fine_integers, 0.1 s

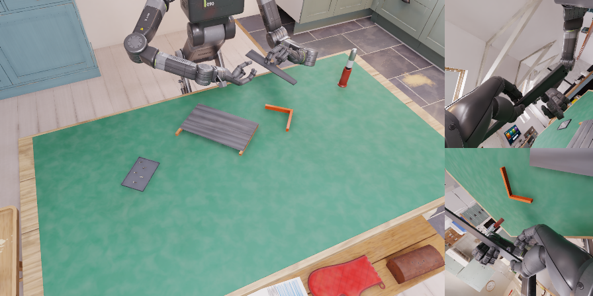R 440 6 979, -16 92 34, 11 36 -93, 32, tips 15 24 124, 24 70 126, 6 70 125, -10 40 66, -21 39 60. L 469 72 1001, 23 -92 -31, 15 35 -92, 0, tips 15 -41 123, 22 -57 125, 6 -55 124, -10 -43 56, -21 -41 51. Base. Camera 1478 -563 1826, -60 25 -76, 38 92 1
43990,616,97945,-12008,-2099,32,3180,1454,2352,12409,2412,7015,12556,604,7049,12511,-994,4021,6607,-2091,3870,5956,46884,7240,100113,-98,23430,-16469,17,1550,-4097,12288,2246,-5714,12475,605,-5514,12441,-1006,-4255,5613,-2140,-4142,5107,0,0,0

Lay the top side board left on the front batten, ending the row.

43904,2473,98374,-11987,-2190,183,3197,1472,2395,12414,2409,6975,12553,601,7012,12506,-1004,4041,6561,-2082,3866,5955,46877,7227,100123,-97,23428,-16467,0,1543,-5409,11778,2156,-5028,12228,537,-4788,12125,-1024,-4277,5577,-2086,-4075,5179,-2,-4,1
